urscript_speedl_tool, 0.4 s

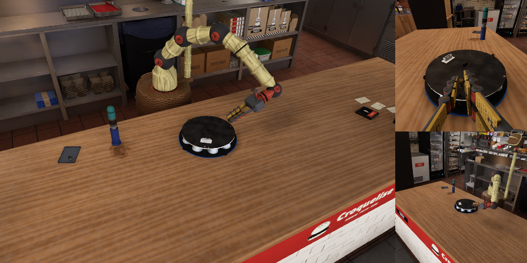R 208 890 1282, -81 38 -44, -47 0 88, 13. Base. Camera 988, 2 61 79, 100 -3 0

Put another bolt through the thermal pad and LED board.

speedl(in_tool([-0.029, -0.009, -0.015, 0.00, 0.06, 0.01]), a=5)
rq_move(255)
set_base([0.000, 0.000, 0.000])
